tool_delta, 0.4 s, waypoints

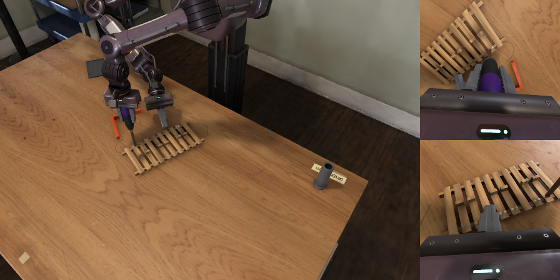R -178 907 892, 25 57 -78, -95 0 -31, 0. L -289 790 805, 0 100 0, -99 0 12, 31. Base. Camera 964, 1 75 66, 100 -1 0

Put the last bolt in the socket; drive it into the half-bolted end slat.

R500500500 L500500502500500500469 B500500500
